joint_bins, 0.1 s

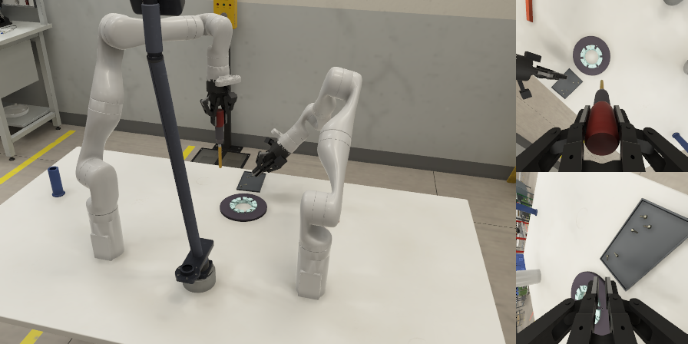R joints -1 57 -17 78 -34 60 50, 558 -46 87, -23 65 -73, 55 -53 -65, 10. L joints 26 20 -14 75 5 86 90, 427 67 352, 0 0 -100, -77 64 0, 34. Camera -1001 -411 991, 85 20 -49, 24 -97 2

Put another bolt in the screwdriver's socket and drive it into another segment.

134 128 134 122 128 131 109 29 128 128 128 128 128 128 128 72
